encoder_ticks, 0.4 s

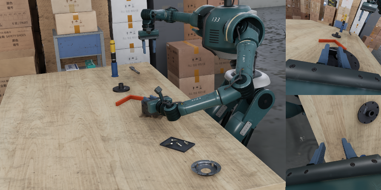R joints 95 72 -84 122 -83 98 -40, 368 -302 203, 0 0 -100, 100 0 0, 46. L joints 36 50 -55 75 -18 59 -110, 505 174 88, 23 -97 0, -97 -23 2, 23. Torso joints 341. Base. Camera 894 1739 660, -21 -92 -32, -97 24 -6
3128,2868,1088,3435,1101,3162,1596,46,2456,2613,1417,2901,1841,2719,802,23,341,0,0,2048

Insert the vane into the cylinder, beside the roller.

3128,2868,1088,3436,1101,3162,1596,46,2452,2604,1417,2886,1839,2727,793,10,341,0,0,2048
